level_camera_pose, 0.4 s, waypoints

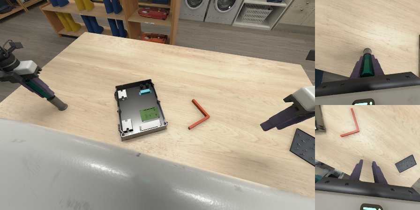R 364 348 148, 0 100 0, 99 0 10, 36. L -532 448 352, 0 100 1, 98 0 18, 29. Base. Camera 567, 0 84 54, 100 0 0
R591587287500600500599500510036 L367612338500600501598500518029 B500500500

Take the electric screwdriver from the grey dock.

R591587287498600500599502510076 L367612338500600501598500518000
